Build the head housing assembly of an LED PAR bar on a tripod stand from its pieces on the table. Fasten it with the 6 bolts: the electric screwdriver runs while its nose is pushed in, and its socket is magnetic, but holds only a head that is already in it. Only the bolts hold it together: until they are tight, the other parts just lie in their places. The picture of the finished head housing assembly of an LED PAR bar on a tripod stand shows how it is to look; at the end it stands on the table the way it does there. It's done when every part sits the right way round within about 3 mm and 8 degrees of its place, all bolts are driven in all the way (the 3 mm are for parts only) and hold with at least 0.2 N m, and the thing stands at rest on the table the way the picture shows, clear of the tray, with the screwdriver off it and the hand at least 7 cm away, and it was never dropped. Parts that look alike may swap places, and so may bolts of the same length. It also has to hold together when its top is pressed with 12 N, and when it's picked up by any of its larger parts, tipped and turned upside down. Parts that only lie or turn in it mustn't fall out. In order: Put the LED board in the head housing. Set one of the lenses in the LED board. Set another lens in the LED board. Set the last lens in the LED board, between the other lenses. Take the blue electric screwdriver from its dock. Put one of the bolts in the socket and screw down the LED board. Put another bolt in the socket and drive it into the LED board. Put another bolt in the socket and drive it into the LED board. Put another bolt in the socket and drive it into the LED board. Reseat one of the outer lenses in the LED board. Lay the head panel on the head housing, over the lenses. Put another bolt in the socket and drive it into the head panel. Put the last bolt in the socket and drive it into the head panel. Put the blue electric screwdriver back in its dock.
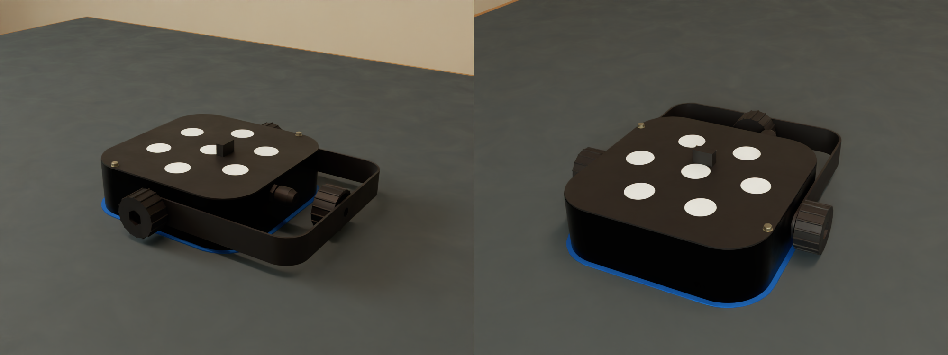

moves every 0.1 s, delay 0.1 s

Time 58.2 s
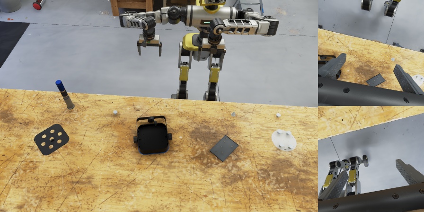C554 R483743523500600500400500507110e446719576 L566726493500600500600500493110e635684509

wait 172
B500500498
R498500502500501500500 L498500500500501500500 B500500491
R495500507500502500500 L493500501500502500500 B500500481
R492500512500503500500 L487500502500503500500 B500500469
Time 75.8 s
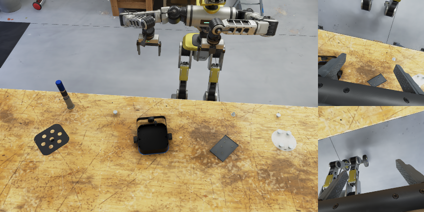C554 R480743527500600500401500511110e445718583 L562726493500600500599500488110e632684508

R490500515500504500500 L484500503500504500500 B500500459
R490500516500505500500 L484500504500505500500 B500500450
R492500516500505500500 L485500504500505500500 B500500442
R493500515500504500500e508483527 L486500505500504500500 B500500434
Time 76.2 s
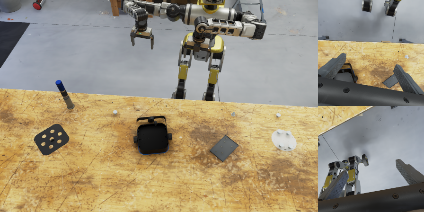C554 R470743545500600500404500529110e446711606 L544726498500600501596500471110e618684503

R494500514500503500500 L488500505500503500500 B500500429
R496499512500503500500e508492517 L490499505499503500500 B500500425
R499499510500503500500 L493499504499503501500 B500500422
R500500507 L495500503 B500500420
